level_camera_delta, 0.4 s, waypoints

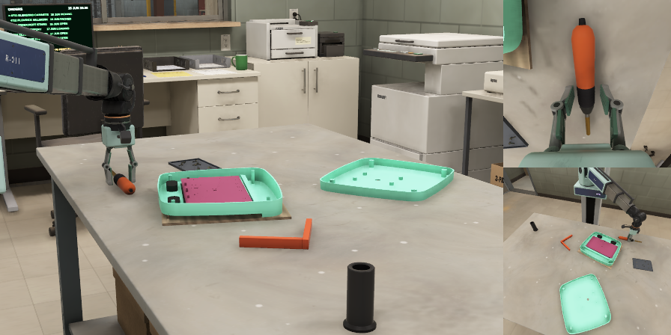R -333 448 1775, 0 100 -1, -92 0 -40, 45. Base. Camera 473, 0 23 97, 100 1 0

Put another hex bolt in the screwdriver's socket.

R525465539500472500493 B500500500
